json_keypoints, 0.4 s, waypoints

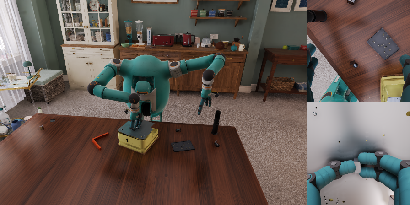R 405 -8 121, -4 2 -100, -93 36 5, 2, tips 0 -12 130, 12 7 131, -12 7 131. L 333 441 271, 0 0 -100, 87 -50 0, 126, tips 0 75 145, 12 -74 147, -12 -74 147. Base. Camera 1549 237 922, -88 -10 -46, -11 99 1
{"right": {"points": [410.3, -11.3, 240.4, 415.5, -12.1, 120.0, 395.3, -4.4, 121.0], "thumb": [0.0, -11.6, 129.8], "index": [11.5, 7.2, 130.7], "middle": [-11.5, 7.2, 130.7]}, "left": {"points": [332.7, 440.8, 391.3, 396.1, 404.4, 271.4, 269.4, 477.1, 271.2], "thumb": [0.0, 75.1, 145.4], "index": [11.5, -74.1, 146.5], "middle": [-11.5, -74.1, 146.5]}, "base": [0.0, 0.0, 0.000]}

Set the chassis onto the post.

{"right": {"points": [410.0, -10.2, 233.7, 415.0, -11.4, 113.4, 396.3, -4.2, 114.2], "thumb": [0.0, 4.5, 119.1], "index": [11.5, -8.5, 118.7], "middle": [-11.5, -8.3, 119.5]}, "left": {"points": [332.3, 440.8, 391.5, 395.8, 404.4, 271.6, 269.1, 477.1, 271.4]}, "base": [0.5, 0.0, 0.000]}
